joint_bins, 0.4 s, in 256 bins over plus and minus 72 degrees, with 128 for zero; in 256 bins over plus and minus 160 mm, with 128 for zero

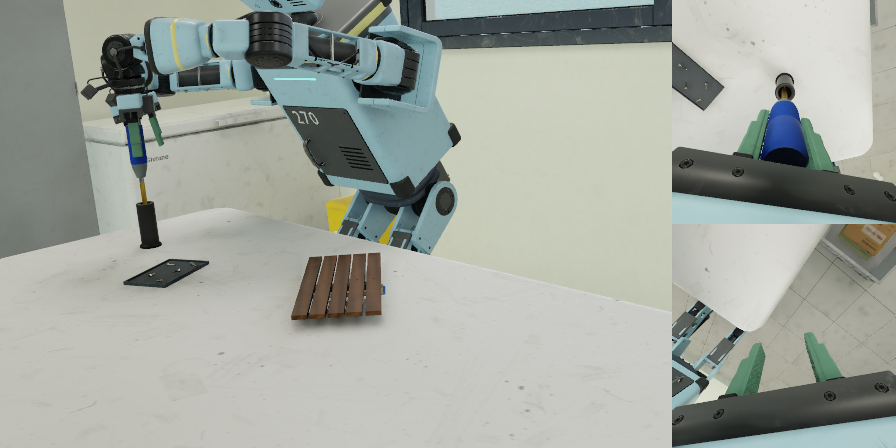R joints 117 58 -76 110 106 -100 7, 448 -269 183, -17 15 -97, 72 -66 -23, 48. L joints 138 1 -104 56 112 -88 22, 603 3 215, 0 0 -100, -50 -86 0, 36. Torso joints 358. Base. Camera 1345 1635 453, -59 -77 -24, -78 62 -8

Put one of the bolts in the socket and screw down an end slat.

128 128 128 128 128 128 128 112 134 125 134 119 130 117 124 0 128 128 128 128
